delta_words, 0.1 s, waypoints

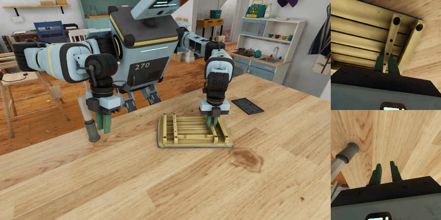R -214 370 459, -13 98 -17, 83 1 -56, 25. L 192 473 594, 0 100 0, 100 0 0, 13. Base. Camera 506, -1 55 84, 100 1 0

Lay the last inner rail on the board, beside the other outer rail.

R near 1 ccw 1 L down 2 away 2 cw 1 close 13 B500500500
